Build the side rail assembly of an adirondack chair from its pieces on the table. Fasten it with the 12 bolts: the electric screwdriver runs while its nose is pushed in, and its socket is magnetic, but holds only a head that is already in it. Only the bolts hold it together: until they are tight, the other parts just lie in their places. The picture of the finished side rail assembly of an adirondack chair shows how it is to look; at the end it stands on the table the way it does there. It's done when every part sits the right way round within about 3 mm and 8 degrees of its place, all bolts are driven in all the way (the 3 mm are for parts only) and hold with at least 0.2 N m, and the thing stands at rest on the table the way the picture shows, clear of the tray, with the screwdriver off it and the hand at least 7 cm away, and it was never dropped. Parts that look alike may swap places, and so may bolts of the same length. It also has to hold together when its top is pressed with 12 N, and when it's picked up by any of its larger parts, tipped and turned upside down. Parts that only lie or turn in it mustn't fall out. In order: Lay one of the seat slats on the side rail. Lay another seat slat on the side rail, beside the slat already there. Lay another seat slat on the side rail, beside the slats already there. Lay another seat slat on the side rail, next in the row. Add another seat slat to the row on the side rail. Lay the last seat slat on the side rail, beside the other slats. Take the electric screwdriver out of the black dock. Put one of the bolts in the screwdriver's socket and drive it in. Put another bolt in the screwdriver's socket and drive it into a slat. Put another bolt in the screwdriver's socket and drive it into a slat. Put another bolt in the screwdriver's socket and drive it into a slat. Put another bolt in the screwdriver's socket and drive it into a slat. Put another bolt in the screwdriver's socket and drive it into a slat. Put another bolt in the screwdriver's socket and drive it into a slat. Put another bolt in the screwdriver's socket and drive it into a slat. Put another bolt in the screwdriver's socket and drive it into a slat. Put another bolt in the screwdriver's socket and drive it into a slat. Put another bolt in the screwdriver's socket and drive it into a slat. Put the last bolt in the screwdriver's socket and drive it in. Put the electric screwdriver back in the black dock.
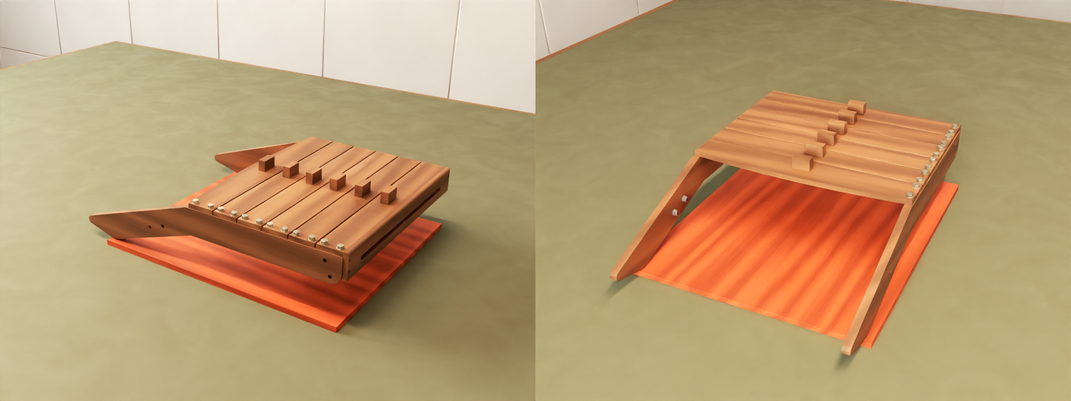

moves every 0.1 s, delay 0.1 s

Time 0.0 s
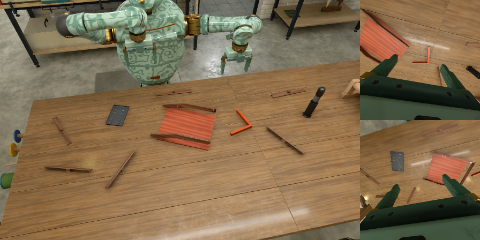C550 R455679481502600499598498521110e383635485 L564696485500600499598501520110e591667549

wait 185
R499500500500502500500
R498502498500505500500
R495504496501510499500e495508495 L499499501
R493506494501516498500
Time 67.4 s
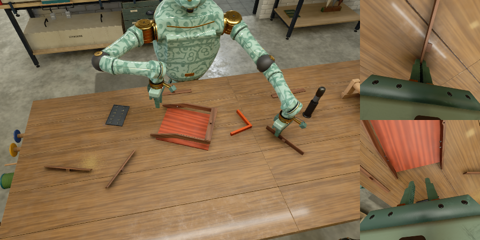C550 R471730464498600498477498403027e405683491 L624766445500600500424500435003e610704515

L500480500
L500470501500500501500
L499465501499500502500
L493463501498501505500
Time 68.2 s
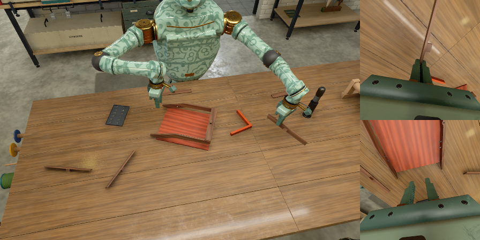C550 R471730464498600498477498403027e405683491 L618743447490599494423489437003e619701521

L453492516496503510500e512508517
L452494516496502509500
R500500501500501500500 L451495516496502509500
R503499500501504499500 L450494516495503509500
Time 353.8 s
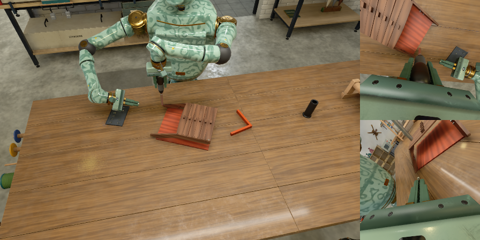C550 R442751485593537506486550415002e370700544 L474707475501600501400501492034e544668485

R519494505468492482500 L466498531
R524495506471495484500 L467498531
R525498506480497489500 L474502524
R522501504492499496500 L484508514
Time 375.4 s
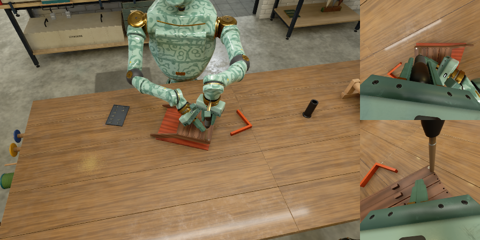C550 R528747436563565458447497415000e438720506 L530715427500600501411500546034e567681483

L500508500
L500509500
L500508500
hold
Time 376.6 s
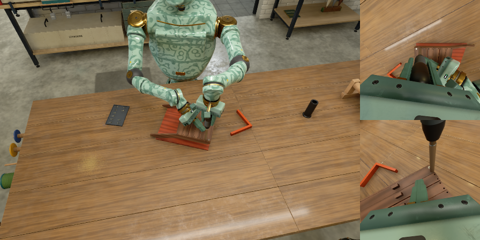C550 R528747436563565458447497415000e438720506 L530717427500600501411500546034e567682483

hold
hold
L500506500
hold
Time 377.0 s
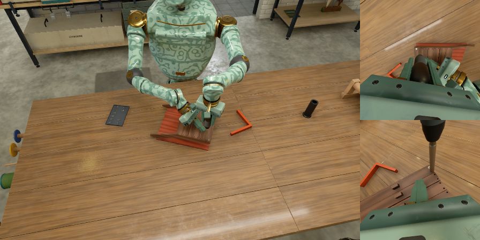C550 R528747436563565458447497415000e438720506 L530717427500600501411500546034e567682483

hold
hold
L500506500
hold
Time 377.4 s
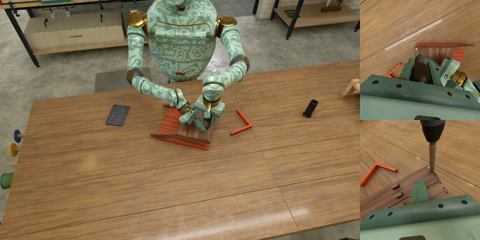C550 R528747436563565458447497415000e438720506 L530717427500600501411500546034e567682483

L500506500
hold
L500506500
hold
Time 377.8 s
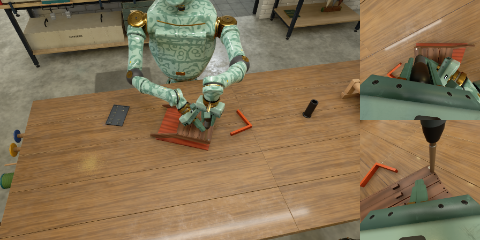C550 R528747436563565458447497415000e438720506 L530717427500600501411500546034e567683483

hold
hold
hold
L500506500
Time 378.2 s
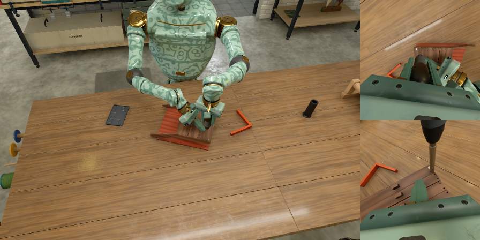C550 R528747436563565458447497415000e438720506 L530717427500600501411500546034e567683483

hold
hold
hold
hold
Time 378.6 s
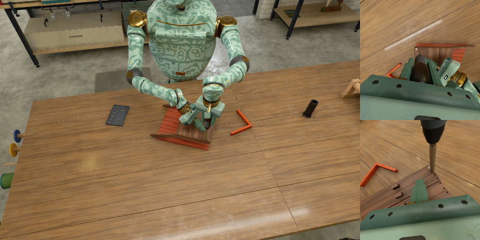C550 R528747436563565458447497415000e438720506 L530718427500600501411500545034e567683483

hold
hold
hold
hold
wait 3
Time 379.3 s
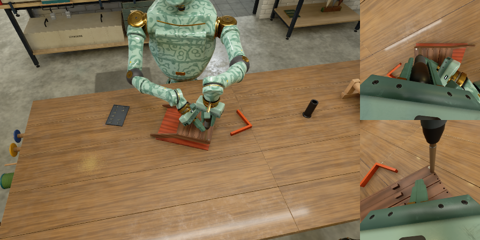C550 R528747436563565458447497415000e438720506 L530718427500600500411500546034e567683483

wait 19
L500503500
L500499500
L500496500
L500494501
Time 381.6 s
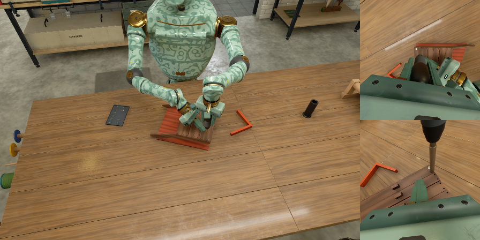C550 R528747436563565458447497415000e438720506 L530717427500600501411500546034e567682483

L500492501
R500499501 L500489501
R498492503 L500486500
R494482505 L500484500
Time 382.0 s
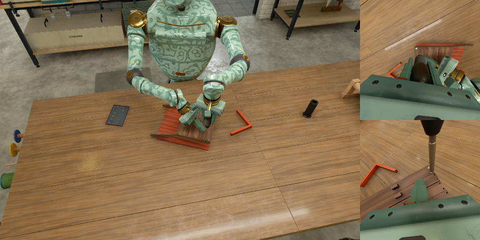C550 R528747436563565458447497415000e437720506 L530714427500600501411500546034e567681483

R483479508500499502500 L499484500
R471482510501498505500 L499484501
R461489512502498508500 L499488501
R454497514503497510500e464491502
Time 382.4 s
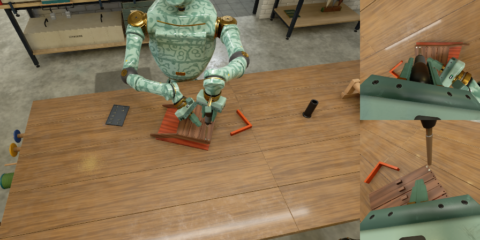C550 R521739439561567459448496415000e429716505 L530708427500600501411500546034e565676483

R451502515503496510500
R450502514504496511500
R450501513504496511500
R450502514504496511500
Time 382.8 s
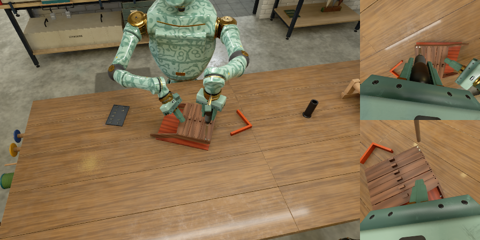C550 R500739445552578465453492412000e413711506 L530707426500600501411500546034e565675483

R450502514504496511500
R450502514504495511500
R450501514504495510500
R450501515504496510500
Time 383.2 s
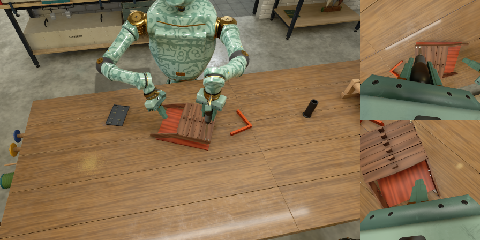C550 R478740451541587471460489409000e398704511 L530707427500600501411500546034e565675483

R450500515505496511500
R450499515505495511500
R450500515505495510500
R450502515505495510500
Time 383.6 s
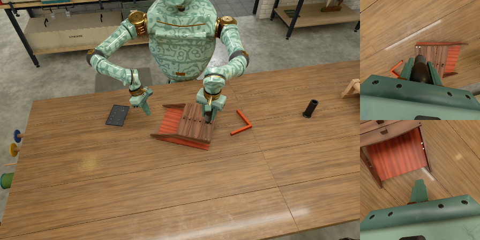C550 R456740457528594479467489406000e387696518 L530707427500600501411500546034e565675483

R450506514505495510500
R452512514505495510514
R454518513505496511508
R455523513506496511509
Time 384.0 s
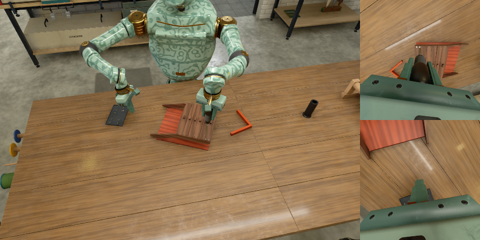C550 R437742462518597486475491404000e378691526 L530707427500600501411500546034e565675483

R460524512506495509500
R464524510504496508500
R472520508503497507500
R482514506503498505500
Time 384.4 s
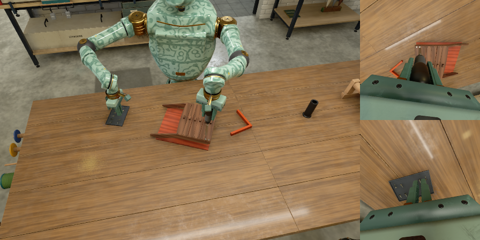C550 R416754468502600495483496402008e375691531 L530707427500600501411500546034e565675483

R490507503
R497502502500499501505
hold
R500500501500500500500
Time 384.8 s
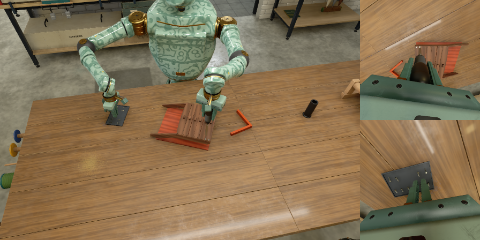C550 R411758469498600498486498401008e374691532 L530707427500600501411500546034e565675483

R500500500500501500497
hold
R500499501500500500500
hold
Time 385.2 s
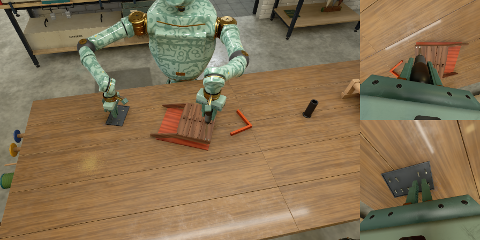C550 R411758470498600498485498401010e374691532 L530707427500600501411500546034e565675483

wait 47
R501502501
R501510501500501500500
R501517501
R500516501500501500500
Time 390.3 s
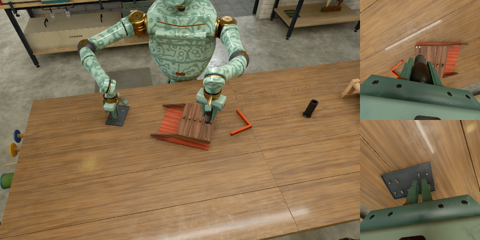C550 R411761470498600498484498401010e375692532 L530707427500600501411500546034e565675483

R500513502
R500510501
R500507501
hold
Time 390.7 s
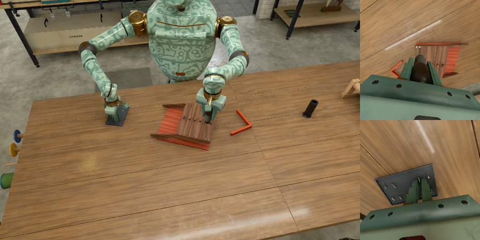C550 R411767470498600499484498401010e375695532 L530707427500600501411500546034e565675483

R500500500
hold
R500499501500501500500
R500499501
hold
